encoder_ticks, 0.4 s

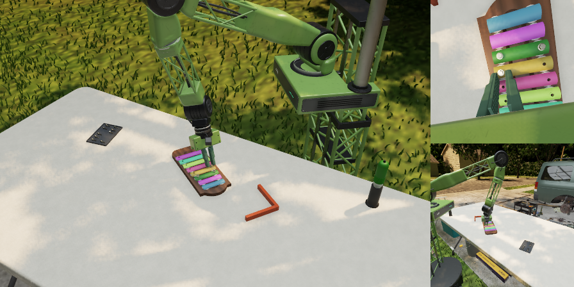R joints -17 62 139 -52 -27 -45, 513 227 22, -15 33 -93, 94 34 -3, 14. Torso joints 791. Base. Camera 732 1566 1123, -14 -80 -59, -99 17 1
1857,2753,3628,1456,1738,1540,14,791,0,0,2048

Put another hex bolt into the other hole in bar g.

1857,2751,3627,1452,1739,1544,14,791,0,0,2048
